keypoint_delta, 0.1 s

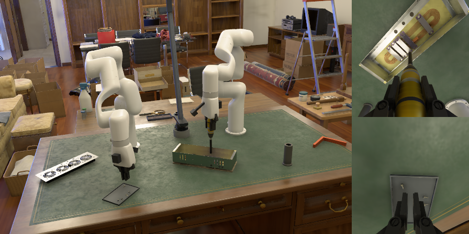R -268 785 1351, 3 100 -5, 89 -5 -46, 8. L 141 653 1579, -1 100 1, -42 -1 91, 32. Camera 856, -2 36 93, 100 5 0

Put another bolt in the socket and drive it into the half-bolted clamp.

R493507502478499492487501489 L500499500514500470487499529
